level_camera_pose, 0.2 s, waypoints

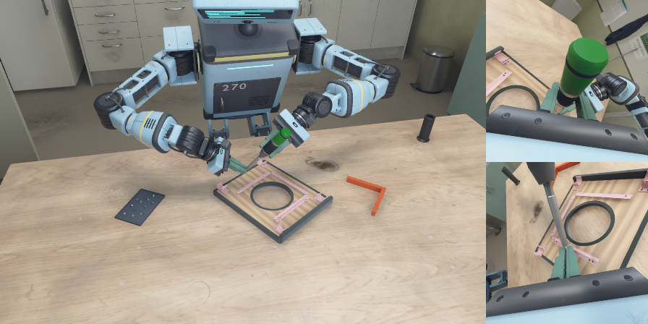R -11 781 997, 75 65 14, -8 30 -95, 2. L 67 670 950, -74 43 -51, -67 -58 47, 31. Base. Camera 876, -1 60 80, 100 1 0
R497695499575565514492530405002 L517668487426543449433442547031 B500500500

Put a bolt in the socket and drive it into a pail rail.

R497695499575565514492530405000 L517668487426544449433442547000
